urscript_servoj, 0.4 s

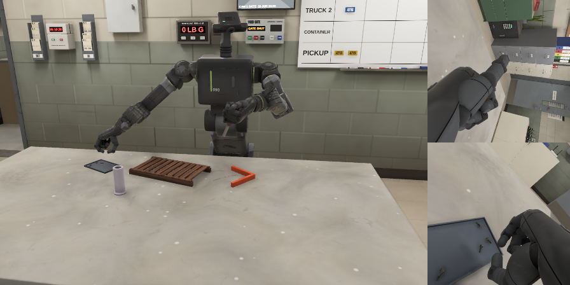R joints 30 45 -20 95 3 -103 83, 484 -489 48, 3 -16 -99, 24 -96 16, 3, tips 18 34 107, 18 60 108, 7 44 74, -10 40 66, -22 40 59. L joints 72 13 -27 48 89 -46 78, 759 80 356, 23 -93 30, -81 -1 59, 0, tips 68 -94 80, 21 -39 70, 5 -33 61, -11 -31 60, -28 -41 71. Torso joints 249. Base. Camera 1977 267 618, -94 -16 -31, -16 99 -1
servoj([0.5307, 0.7775, -0.3574, 1.6573, 0.0465, -1.8045, 1.4461]) # right
rq_move(247) # right
set_thumb([0.018, 0.034, 0.107]) # right
set_index([0.018, 0.060, 0.108]) # right
set_middle([0.007, 0.044, 0.074]) # right
set_ring([-0.010, 0.040, 0.066]) # right
set_little([-0.022, 0.040, 0.059]) # right
servoj([1.2618, 0.2299, -0.4630, 0.8398, 1.5453, -0.7952, 1.3640]) # left
rq_move(255) # left
set_thumb([0.068, -0.094, 0.080]) # left
set_index([0.021, -0.039, 0.070]) # left
set_middle([0.005, -0.033, 0.061]) # left
set_ring([-0.011, -0.031, 0.060]) # left
set_little([-0.028, -0.041, 0.071]) # left
set_torso([0.249])
set_base([0.000, 0.000, 0.0000])

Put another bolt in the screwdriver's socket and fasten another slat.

servoj([0.5276, 0.7799, -0.3557, 1.6694, 0.0464, -1.8134, 1.4480]) # right
set_index([0.018, 0.061, 0.108]) # right
set_little([-0.021, 0.040, 0.059]) # right
servoj([1.2589, 0.2374, -0.4654, 0.8552, 1.5418, -0.7976, 1.3781]) # left
set_thumb([0.065, -0.095, 0.080]) # left
set_index([0.022, -0.040, 0.065]) # left
set_middle([0.005, -0.036, 0.057]) # left
set_ring([-0.011, -0.034, 0.057]) # left
set_little([-0.028, -0.042, 0.070]) # left
set_base([0.002, -0.003, -0.0006])
